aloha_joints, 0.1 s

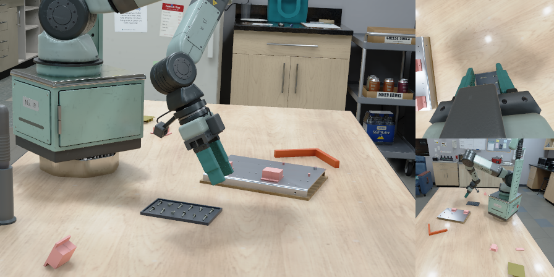R joints -45 65 -52 125 -57 -57 57, 471 39 96, 43 25 -87, 51 -86 0, 50. Camera 1439 -890 502, -71 66 -24, 67 74 4
[-0.787, 1.132, -0.914, 2.179, -1.000, -0.998, 0.997, 0.53]

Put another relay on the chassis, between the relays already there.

[-0.750, 1.139, -0.881, 2.245, -0.775, -0.997, 1.066, 0.53]
